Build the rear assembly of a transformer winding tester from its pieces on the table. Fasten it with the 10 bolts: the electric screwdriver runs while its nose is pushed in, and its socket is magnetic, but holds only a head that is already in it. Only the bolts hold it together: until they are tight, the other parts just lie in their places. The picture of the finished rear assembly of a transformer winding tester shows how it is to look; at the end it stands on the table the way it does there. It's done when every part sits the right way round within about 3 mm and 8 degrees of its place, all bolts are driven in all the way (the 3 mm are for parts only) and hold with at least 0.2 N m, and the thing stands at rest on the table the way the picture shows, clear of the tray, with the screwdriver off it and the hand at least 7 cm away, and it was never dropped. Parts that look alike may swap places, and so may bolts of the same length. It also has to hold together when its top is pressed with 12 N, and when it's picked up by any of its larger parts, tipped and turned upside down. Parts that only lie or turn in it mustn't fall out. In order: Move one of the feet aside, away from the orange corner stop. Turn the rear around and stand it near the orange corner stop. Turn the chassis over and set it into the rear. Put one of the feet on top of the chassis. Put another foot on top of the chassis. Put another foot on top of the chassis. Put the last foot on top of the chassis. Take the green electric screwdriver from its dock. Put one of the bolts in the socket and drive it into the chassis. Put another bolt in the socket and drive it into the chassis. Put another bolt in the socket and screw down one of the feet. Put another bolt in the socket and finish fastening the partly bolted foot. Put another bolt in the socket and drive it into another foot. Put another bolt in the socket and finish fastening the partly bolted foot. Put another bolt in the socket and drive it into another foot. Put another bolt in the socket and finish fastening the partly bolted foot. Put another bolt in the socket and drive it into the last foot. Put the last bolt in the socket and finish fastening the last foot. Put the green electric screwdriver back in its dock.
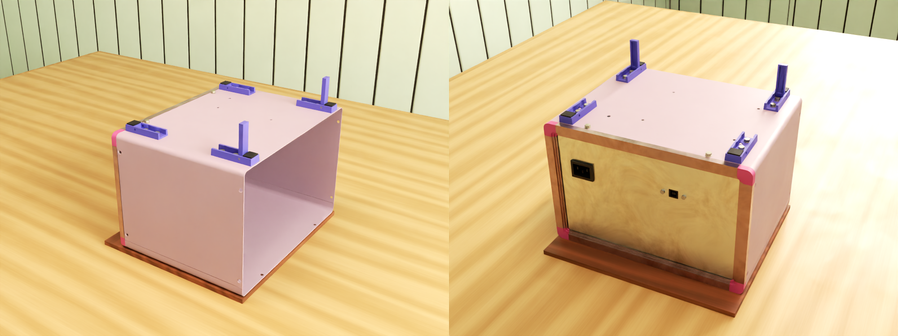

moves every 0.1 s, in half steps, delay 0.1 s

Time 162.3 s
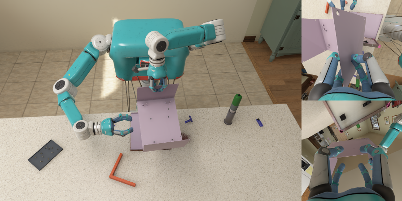C549 R481714403599500513496405532056t500465623i534500623m500534623r466500623e394716460 L512677423503599483420512559001t500506620i509500620m500491621r492500620e572637468

Lt499484488m497532470
Lt499484489m497532470
Lt499484489m497532470
Lt499484489m497532470
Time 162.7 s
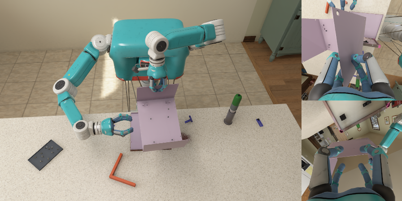C549 R481714403599500513496405532056t500465623i534500623m500534623r466500623e394716460 L512677423503599483420512559001t500506620i509500620m500491621r492500620e572637468

Lt499484489m497532470
Lt499484489m497532470
Lt499484489m497532470
Lt499484489m497532470
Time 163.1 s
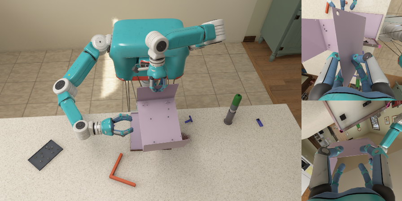C549 R481714403599500513496405532056t500465623i534500623m500534623r466500623e394716460 L512677423503599483420512559001t500506620i509500620m500491621r492500620e572637468

Lt499484489m497532470
Lt499484489m497532470r530500475
Lt499484488i470500471m497532469
Lt499484488m497532469
Lt499484489m497532469
Lt499484489m497532469
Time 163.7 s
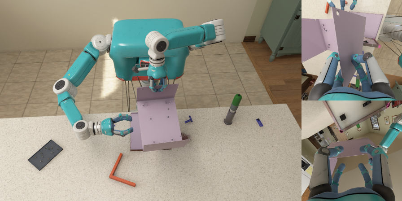C549 R481714403599500513496405532056t500465623i534500623m500534623r466500623e394716460 L512677423503599483420512559001t500506620i509500620m500491621r492500620e572637468

Lt499484489m497532469
Lt499484489m497532469
Lt499484489m497532469
Lt499484489m497532469
Lt499484489m497532469
Lt499484489m497532469
Lt499484489m497532469
Lt499484489m497532469
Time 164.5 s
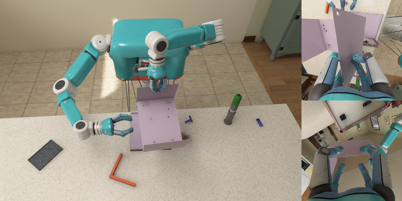C549 R481714403599500513496405532056t500465623i534500623m500534623r466500623e394716460 L512677423503599483420512559001t500506620i509500620m500491621r492500620e572637468

Lt499484489m497532469
Lt499484489m497532469
Lt499484489m497532469r529500475
Lt499484489m497532469
Lt499484489m497532469
Lt499484489m497532469
Lt499484489m497532469
Lt499484489m497532469
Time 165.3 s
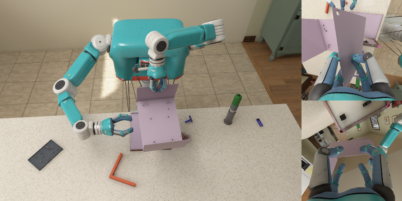C549 R481714403599500513496405532056t500465623i534500623m500534623r466500623e394716460 L512677423503599483420512559001t500506620i509500620m500491621r492500620e572637468

Lt499484489m497532469
Lt499484489m497532468
Lt499484489m497532468
Lt499484489m497532468
Lt499484489m497532468
Lt499484489i470500470m497532468
Lt499485489m497532468
Lt499485489m497532468
Lt499485489m497532468r529500476
R509492497494500500500 Lt499485489m497532468
